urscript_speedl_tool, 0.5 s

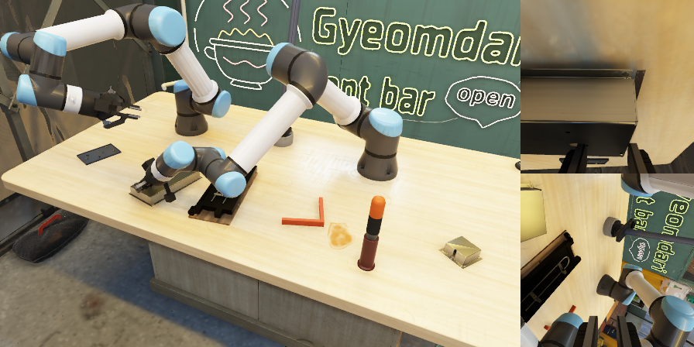R -389 490 1110, 80 41 44, 20 -87 46, 16. L -386 749 1091, -57 69 44, -62 -1 -78, 34. Camera 811, 0 54 84, 100 0 0

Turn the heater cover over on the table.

speedl(in_tool([0.000, 0.000, 0.000, 0.00, 0.00, 0.00]), a=5) # right
rq_move(207) # right
speedl(in_tool([0.015, 0.006, 0.012, 0.06, 0.00, -0.06]), a=5) # left
rq_move(253) # left
